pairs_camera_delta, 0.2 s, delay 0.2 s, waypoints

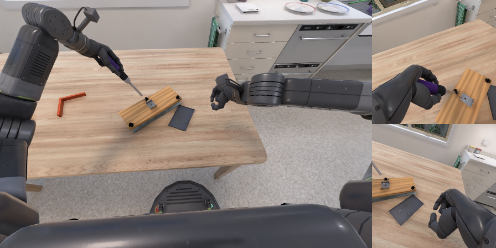R 103 -79 504, -38 47 79, 3 -85 52, 1, tips 17 35 106, 18 59 107, 7 43 74, -10 40 66, -21 39 60. L -286 -226 531, 36 60 72, 16 72 -68, 23, tips 15 -26 124, 24 -64 125, 6 -64 125, -10 -42 57, -22 -42 51. Base. Head -3 53. Camera 557, 1 -53 -85

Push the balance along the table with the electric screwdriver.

R: position x=+0 y=+0 z=+0 rotation rx=-0.4 ry=+0.4 rz=+0.4 grip=-1 thumb thumb_x=+0 thumb_y=+0 thumb_z=+0 index index_x=+0 index_y=+0 index_z=+0 middle middle_x=+0 middle_y=+0 middle_z=+0 ring ring_x=+0 ring_y=+0 ring_z=+0 little little_x=+0 little_y=+0 little_z=+0 | L: position x=+3 y=-1 z=-15 rotation rx=+0.2 ry=-0.6 rz=-0.2 grip=-15 thumb thumb_x=+1 thumb_y=-23 thumb_z=-7 index index_x=-2 index_y=+11 index_z=-4 middle middle_x=-1 middle_y=+11 middle_z=-5 ring ring_x=+0 ring_y=+0 ring_z=+0 little little_x=+0 little_y=+0 little_z=+0 | base forward=+0 left=+0 turn_left=+0.0
